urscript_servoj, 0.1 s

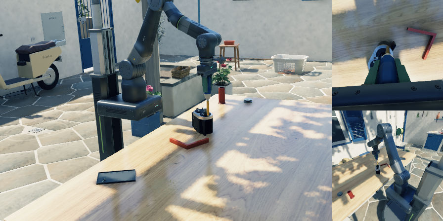R joints 7 39 74 0 67 -1, 592 -126 990, 0 0 -100, -10 -100 0, 30. Torso joints 455. Base. Camera 1391 -1759 1441, -51 81 -29, 85 52 -5
servoj([0.1140, 0.6769, 1.2989, 0.0056, 1.1631, -0.0164])
rq_move(185)
set_torso([0.455])
set_base([0.000, 0.000, 0.0000])

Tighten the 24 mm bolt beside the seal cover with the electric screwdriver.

servoj([0.1127, 0.6812, 1.3059, 0.0043, 1.1515, -0.0143])
rq_move(208)
